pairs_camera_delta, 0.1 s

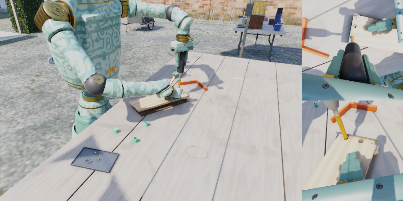R 133 -36 1160, 40 9 91, 88 22 -41, 0. L 158 -195 1154, 0 88 48, -88 23 -42, 36. Base. Camera 577, 0 -88 -48

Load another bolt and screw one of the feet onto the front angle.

R: position x=-1 y=+6 z=+3 rotation rx=-0.7 ry=-0.3 rz=+0.4 grip=+1 | L: position x=+0 y=-16 z=-9 rotation rx=+0.0 ry=+0.0 rz=+0.1 grip=-10 | base forward=+0 left=+0 turn_left=+0.0
